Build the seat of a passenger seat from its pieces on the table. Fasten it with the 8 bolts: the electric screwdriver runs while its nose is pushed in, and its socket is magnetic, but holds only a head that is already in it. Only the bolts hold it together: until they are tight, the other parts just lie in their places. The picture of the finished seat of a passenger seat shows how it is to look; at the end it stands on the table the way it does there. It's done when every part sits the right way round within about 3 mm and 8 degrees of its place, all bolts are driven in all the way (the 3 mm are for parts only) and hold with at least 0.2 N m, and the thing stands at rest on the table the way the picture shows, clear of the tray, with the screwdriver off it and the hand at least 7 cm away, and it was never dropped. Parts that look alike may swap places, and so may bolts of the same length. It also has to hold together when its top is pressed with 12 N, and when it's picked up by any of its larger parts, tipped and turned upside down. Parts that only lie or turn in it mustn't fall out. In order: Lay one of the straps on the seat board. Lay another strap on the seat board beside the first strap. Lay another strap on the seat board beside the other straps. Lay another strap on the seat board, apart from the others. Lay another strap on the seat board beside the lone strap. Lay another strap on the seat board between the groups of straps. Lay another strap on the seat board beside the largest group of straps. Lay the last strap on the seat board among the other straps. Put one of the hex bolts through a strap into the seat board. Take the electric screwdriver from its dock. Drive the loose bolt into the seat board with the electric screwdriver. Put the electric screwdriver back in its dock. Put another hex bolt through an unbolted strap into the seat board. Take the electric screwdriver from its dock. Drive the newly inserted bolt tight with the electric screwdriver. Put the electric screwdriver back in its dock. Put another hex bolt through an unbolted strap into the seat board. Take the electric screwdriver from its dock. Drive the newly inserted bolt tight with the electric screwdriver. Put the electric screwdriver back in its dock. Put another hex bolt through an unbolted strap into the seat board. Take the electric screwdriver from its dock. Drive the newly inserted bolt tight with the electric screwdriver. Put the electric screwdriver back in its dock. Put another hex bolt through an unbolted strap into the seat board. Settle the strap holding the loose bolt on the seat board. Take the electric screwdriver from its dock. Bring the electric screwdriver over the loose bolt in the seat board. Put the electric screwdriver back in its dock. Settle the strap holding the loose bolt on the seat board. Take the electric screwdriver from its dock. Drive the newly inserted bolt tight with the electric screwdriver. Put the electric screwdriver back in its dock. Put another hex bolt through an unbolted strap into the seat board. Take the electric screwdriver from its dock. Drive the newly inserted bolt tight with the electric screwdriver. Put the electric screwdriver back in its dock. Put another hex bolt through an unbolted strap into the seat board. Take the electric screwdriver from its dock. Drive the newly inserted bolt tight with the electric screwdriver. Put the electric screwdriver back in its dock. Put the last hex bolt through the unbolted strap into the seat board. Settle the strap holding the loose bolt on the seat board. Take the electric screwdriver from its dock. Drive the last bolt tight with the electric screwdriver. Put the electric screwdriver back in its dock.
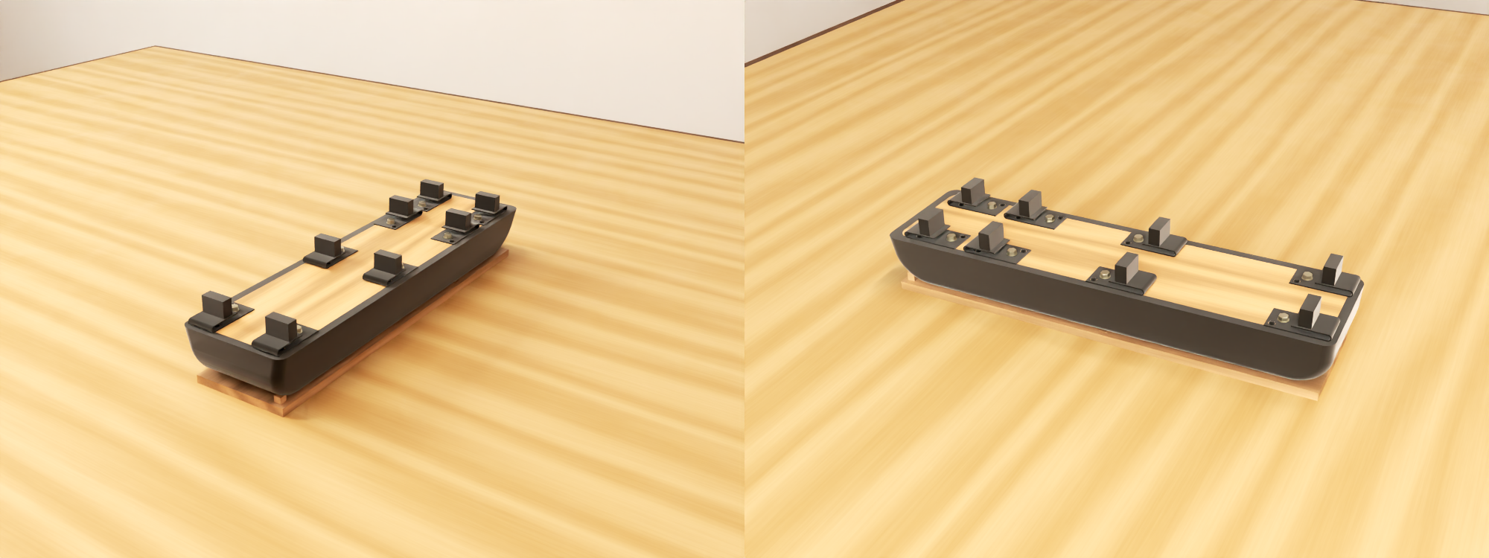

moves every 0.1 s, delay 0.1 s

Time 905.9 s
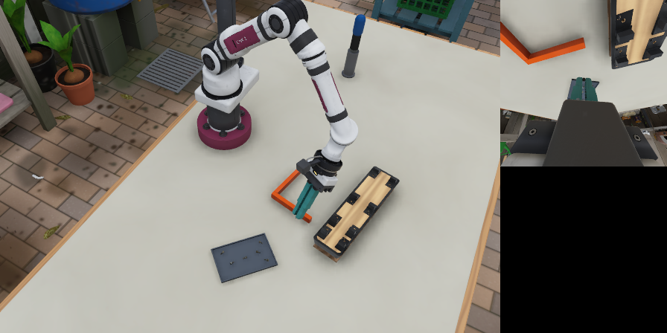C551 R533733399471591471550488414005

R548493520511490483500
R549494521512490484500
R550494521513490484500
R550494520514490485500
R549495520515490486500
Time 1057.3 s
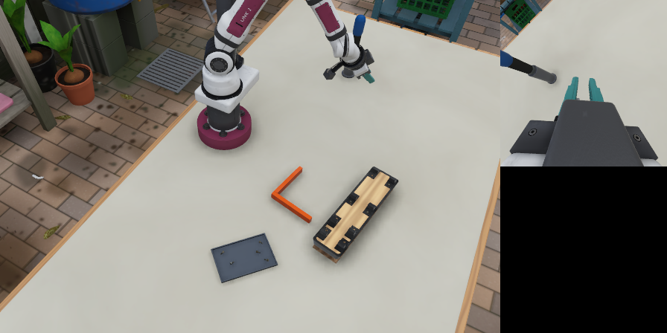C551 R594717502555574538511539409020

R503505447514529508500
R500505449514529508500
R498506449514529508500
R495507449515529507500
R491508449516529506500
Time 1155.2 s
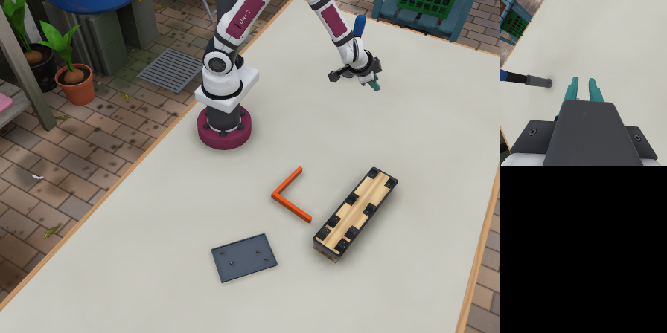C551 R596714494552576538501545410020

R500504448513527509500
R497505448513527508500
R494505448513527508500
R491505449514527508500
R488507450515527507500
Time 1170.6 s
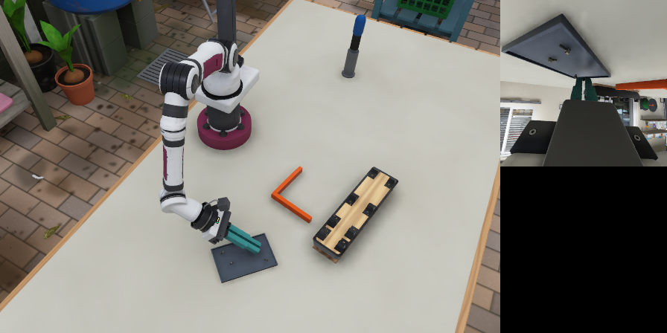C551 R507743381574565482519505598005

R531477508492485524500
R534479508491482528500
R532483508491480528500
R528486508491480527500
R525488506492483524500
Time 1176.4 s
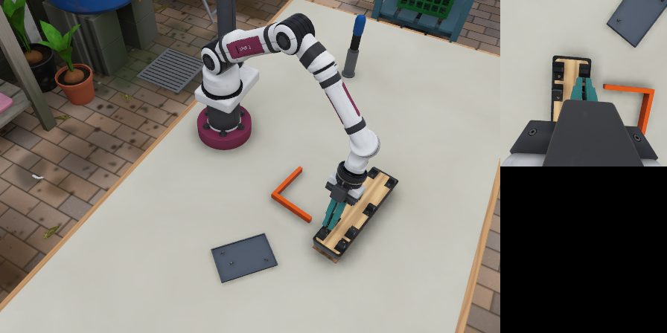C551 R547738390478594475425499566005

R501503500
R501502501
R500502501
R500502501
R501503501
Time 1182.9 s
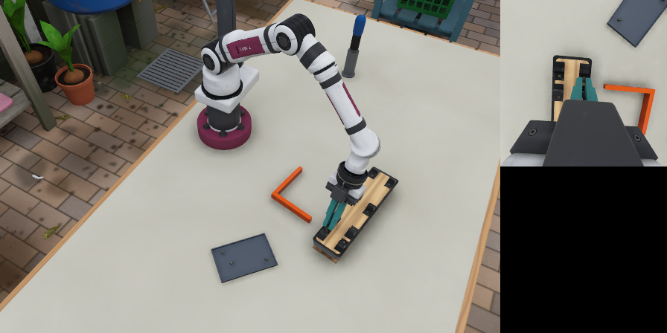C551 R547737390478594475425499566005

R500504500
R500503500
R500503500
hold
R501502501
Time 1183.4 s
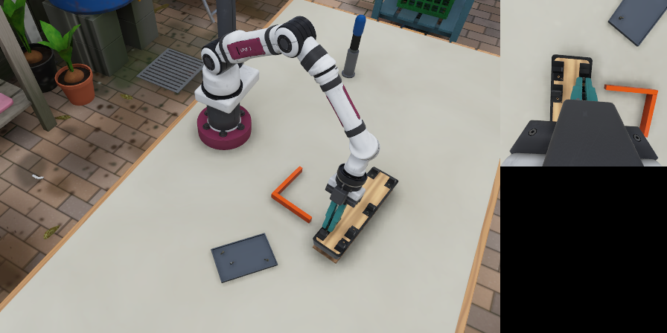C551 R547739390478594475425499566005

R501502501
hold
R500501500
hold
hold
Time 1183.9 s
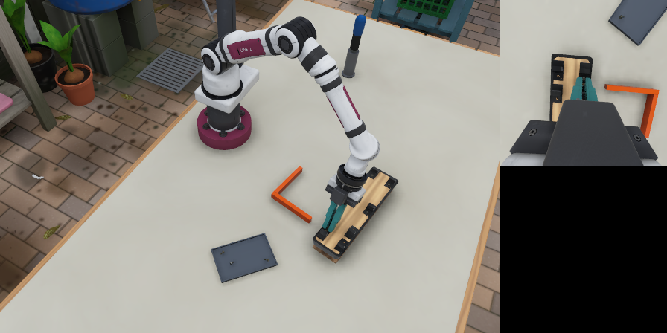C551 R548739390478594475425499566005

hold
hold
R500501500500500500505
hold
hold
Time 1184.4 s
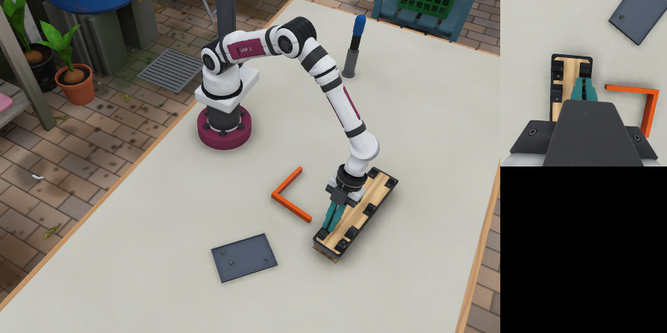C551 R548739390478594475425499566005

hold
hold
hold
R499502499
hold
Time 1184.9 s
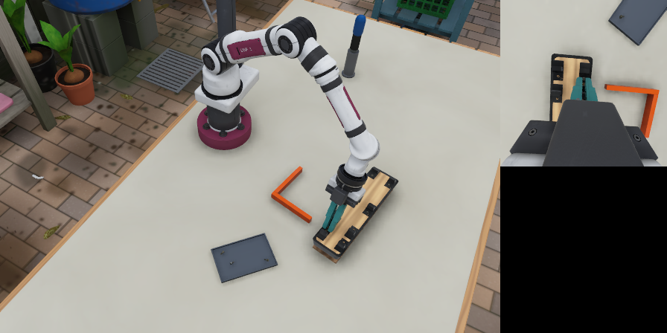C551 R547740390478594475425499566005

R498502499
R498501498
R497501498
R498501498500500500500
hold
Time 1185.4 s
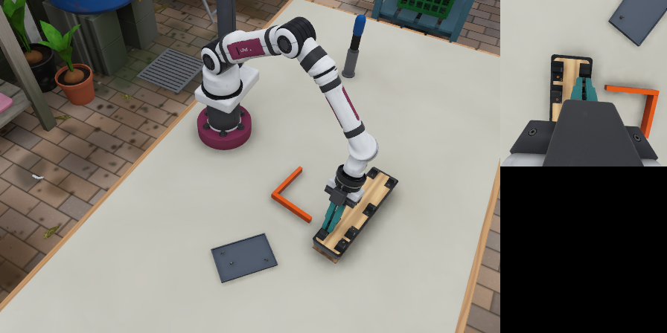C551 R547740390478595476425500566005

R499501499
R500501499
R501501500
R501501500
R502501500500500500505
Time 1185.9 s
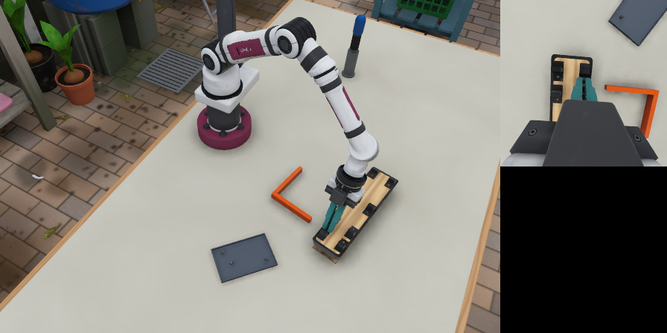C551 R547740390478594475425499566005

R502501499
R501501500
hold
R499501501
hold
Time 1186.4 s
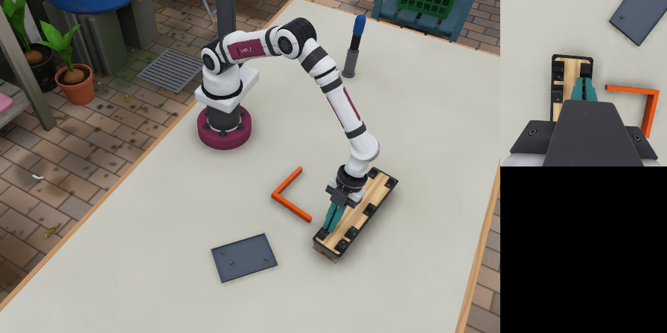C551 R547740390478594475425499566005

R499500500
hold
hold
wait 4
R499500500500500500509
R500500500
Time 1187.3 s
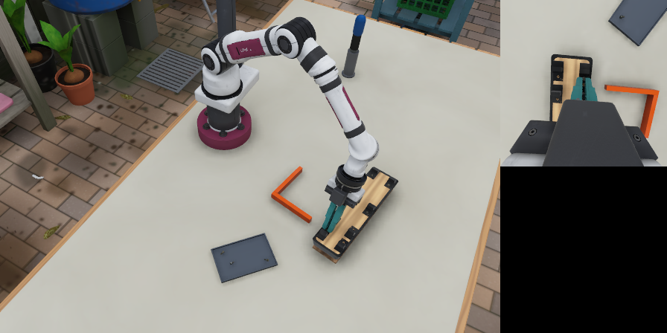C551 R547740390478594476425499566005

hold
hold
R500499500
R500499500500500500509
hold
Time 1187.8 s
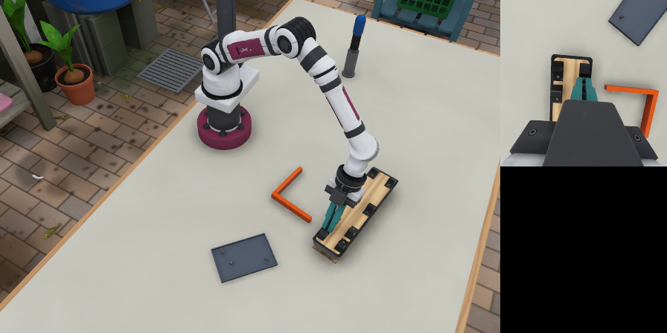C551 R547739390478594476425499566005

hold
R500500500500500500514
R500500500500500500506
R500500500500500500497
hold
R500500500500500500497
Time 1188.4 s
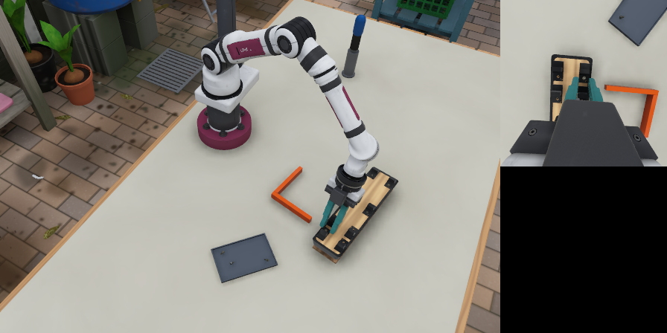C551 R547739390478594476425499566014

hold
hold
R501499500
R501498500
R501494501
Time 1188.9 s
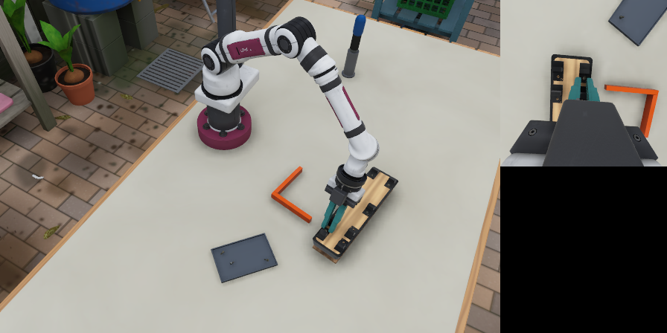C551 R548739390478594476425499566010

R501490502500500500509
R501490502
R500493501
R500496501
hold
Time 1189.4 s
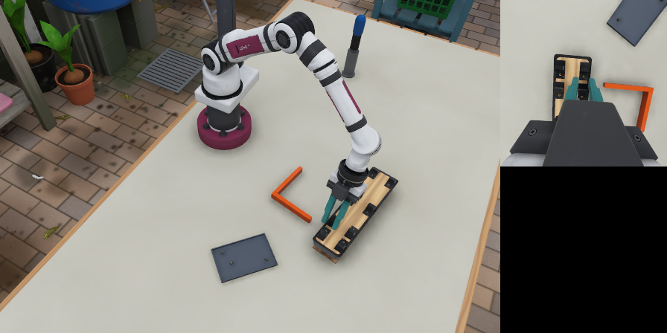C551 R548735391478594476425500566019

hold
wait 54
R500498499500500500507
R499495499501500499500
R497493497505500496500
R493493492512500491500
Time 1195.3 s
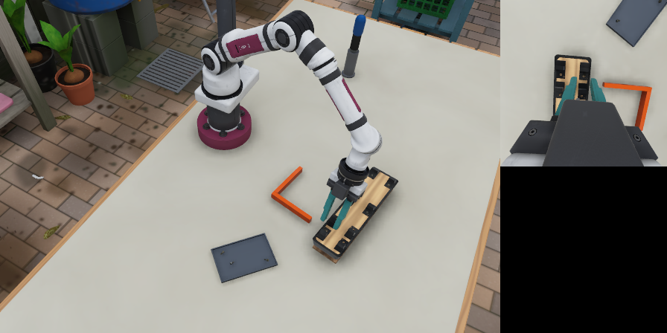C551 R547733390481596479425499566026

R491496489516500487500
R493502490515500487500
R496506492511499490500
R498506495
R499505499
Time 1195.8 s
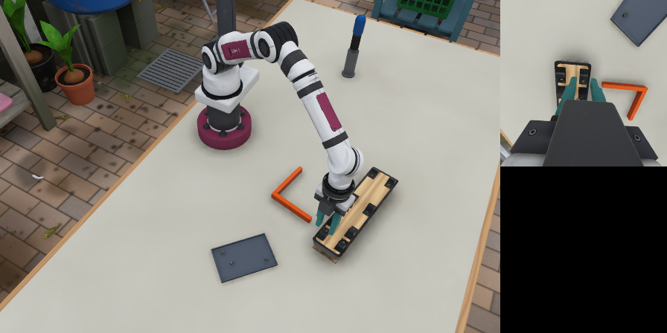C551 R544733386499600500424499565026

R499502500
hold
hold
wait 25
R500502500
R500504500
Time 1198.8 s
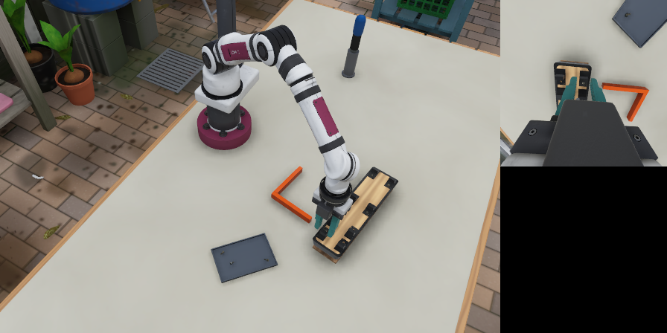C551 R544734386499600500424499565026

R499506500
R499509500
R499509500
R500506500
R500503500
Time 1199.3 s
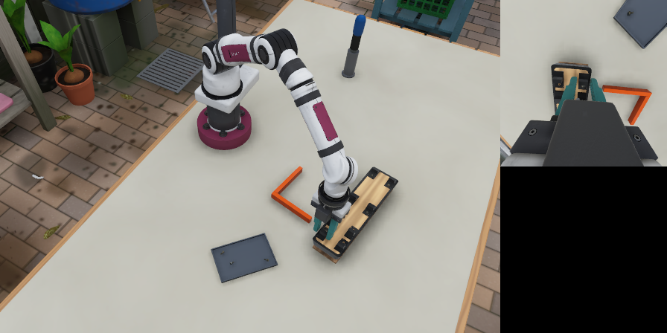C551 R543738386499600500424499565026

hold
hold
R500500500500500500495
hold
hold
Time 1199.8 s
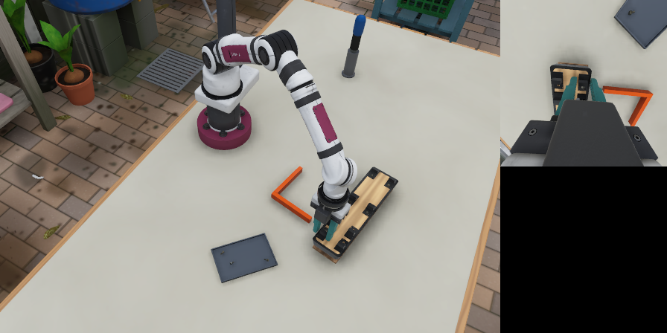C551 R543739386499600500424499565021

R500500500500500500495
hold
R500500500500500500495
hold
hold
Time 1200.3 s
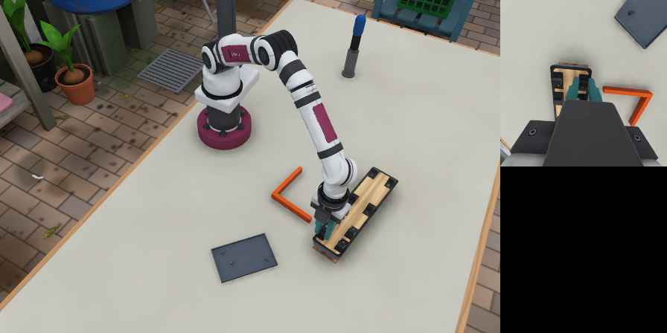C551 R543739386499600500424499565017

hold
hold
hold
hold
hold
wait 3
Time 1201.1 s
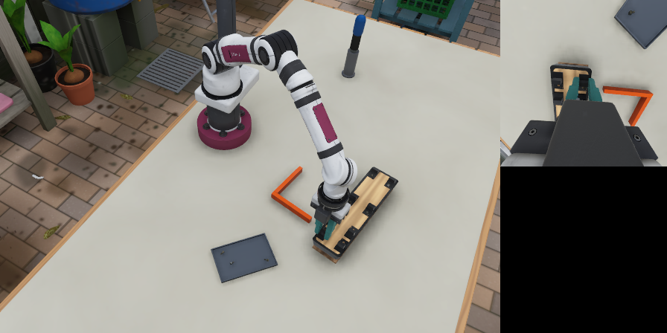C551 R543739386499600500424499565017

hold
R500498500
R500496500
hold
hold
hold
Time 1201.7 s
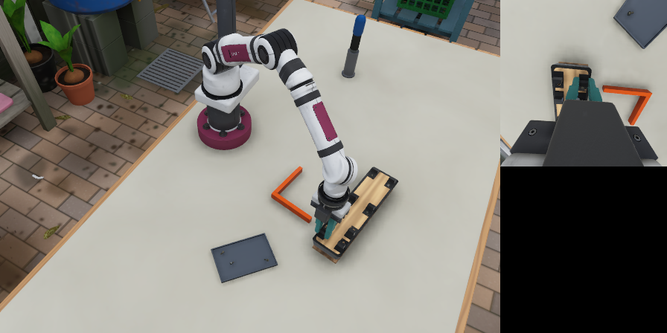C551 R543738386499600500424499565017

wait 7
R500502500
R500503500
hold
hold
hold
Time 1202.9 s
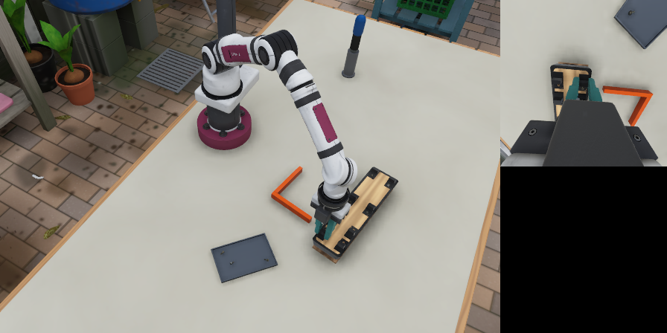C551 R543739386499600500424499565017

hold
hold
R500500500500500500514
R500500500500500500510
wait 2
R500499500
R500496500
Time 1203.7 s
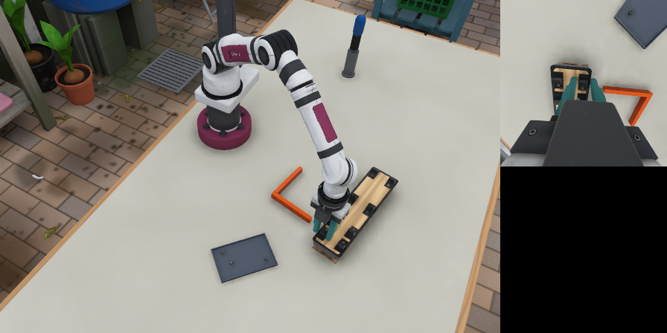C551 R543738386499600500424499565027

R500492500
R500491500
R500493500
R500496500
hold
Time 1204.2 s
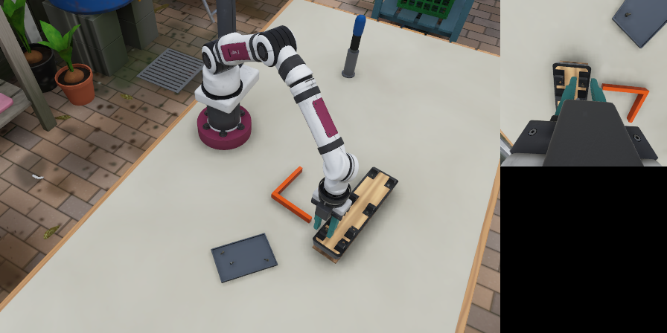C551 R543735386499600500424499565027

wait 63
R500500500500500500528
R501496503
R502492508
R505487521499495499500
R508484535499488498500
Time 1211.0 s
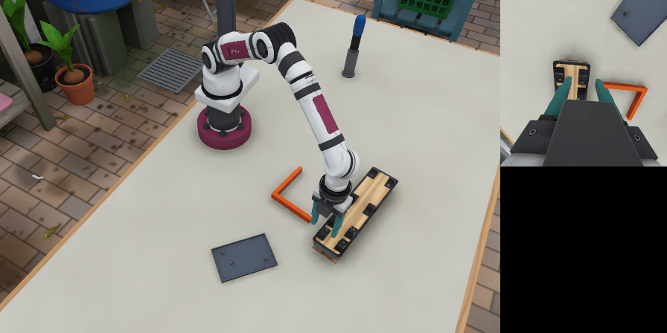C551 R545731390500600499422501563055

R509484543498481497500
R509487547497476496500
R509489550497473496500
R509490551497472496500
R509492551497471495500
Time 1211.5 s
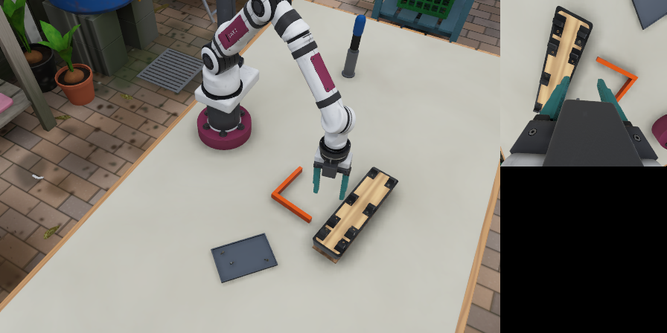C551 R549725413507599493404509528055

R510493551497470495500
R510493551497470495500
R508492552497469495500
R508492552497469494500
R509493552497469494500
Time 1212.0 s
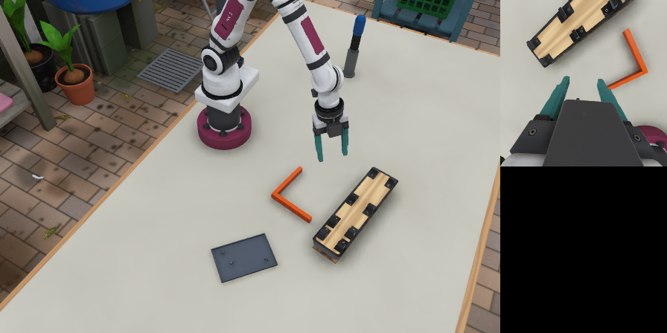C551 R555720443523597493408519465055

R510495551497469494500
R510496551497469493500
R511495550497469493500
R511494550497469493500
R511494550497470493500
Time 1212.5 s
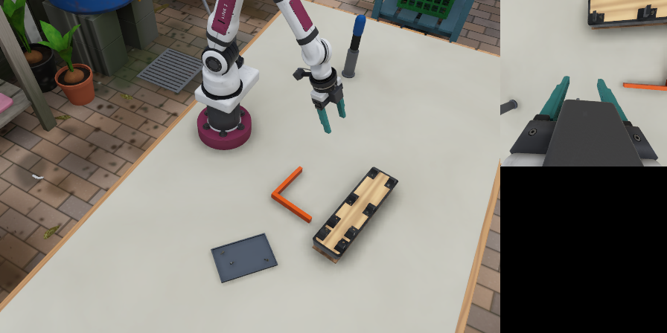C551 R561718467535594500440522423055

R511495550497470492500
R511495550497470492500
R512494550497470491500
R512495551498471491500
R512495552498472491500
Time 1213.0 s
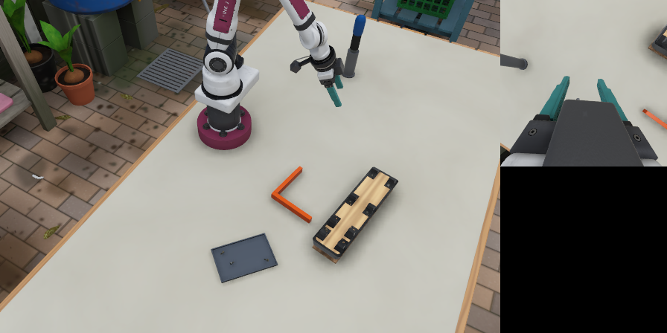C551 R568716497545588516498519402055

R512495551498472491500
R513495550498473491500
R514495550499474490500
R513494550499475490500
R512496550499477491500
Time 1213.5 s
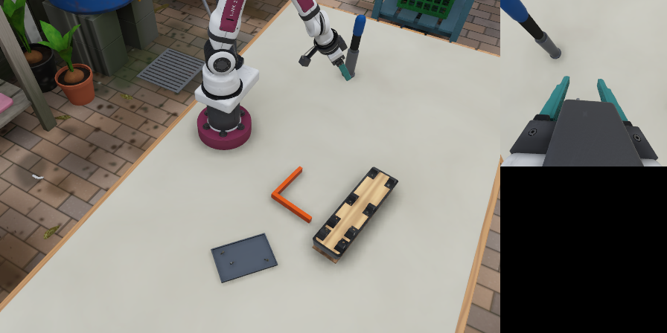C551 R574714521547582532543510410055

R511500550500478491500
R513502549500481492500
R516504548500484493500
R520506545501489496500
R522506539501495498500
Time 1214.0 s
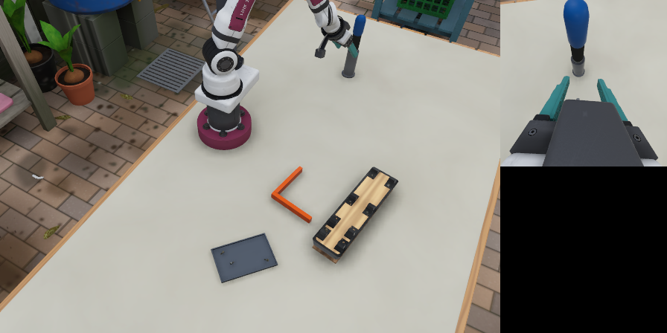C551 R582716547544577545572500430055

R520507530
R518508521
R514506513
R509503508
R505501504
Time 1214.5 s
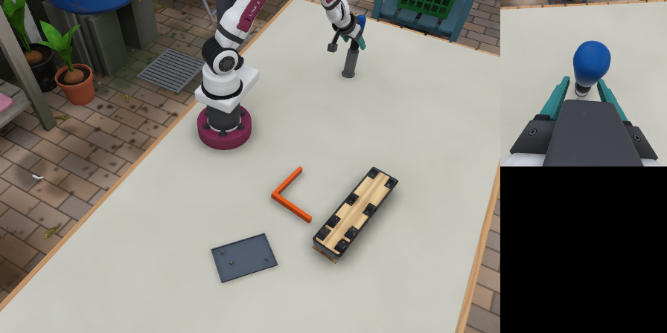C551 R591720559544577547573500432055

R502500501501500499460
R501499500501500499460
R500499500500500500460
R500500501500500500460
R500500501500500500490
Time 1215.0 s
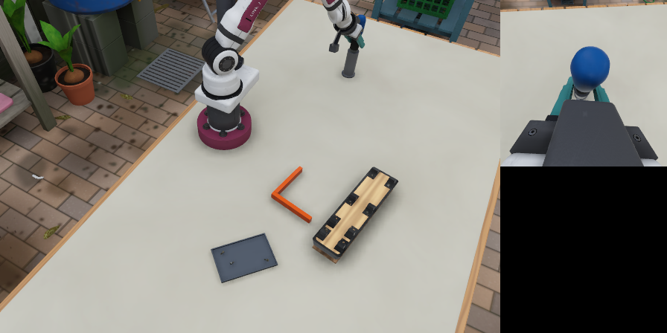C551 R592720560544576547573500432029

R500500500500500500490
R500500500500500500490
hold
hold
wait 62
R501497500
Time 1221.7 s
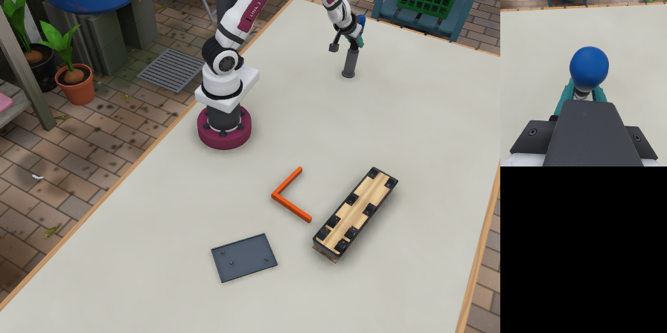C551 R592720560544576547573500432029

R501489501
R501479501
R500471502
R500466502
R500462502
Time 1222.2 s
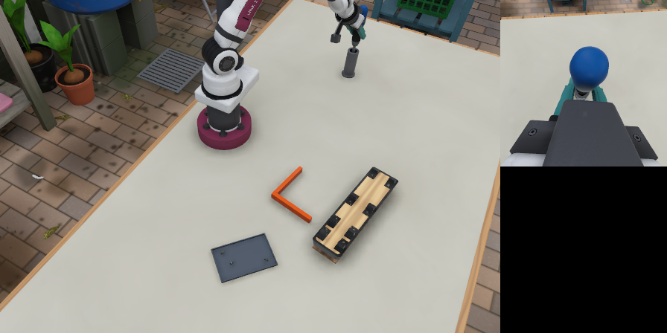C551 R592706561544576547573499432029

R500460498
R498462488500501500500
R496470476500503500500
R494483463500506501500
R493493453499510502500
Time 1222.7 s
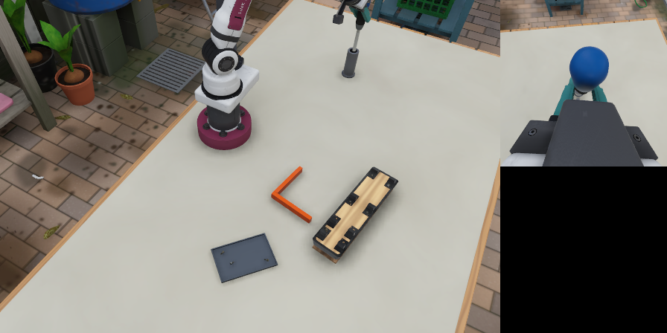C551 R590692551546576545570500429029

R493497449498516503500
R493499449498521504500
R492501450498523504500
R492502451498524504500
R492501449499525504500
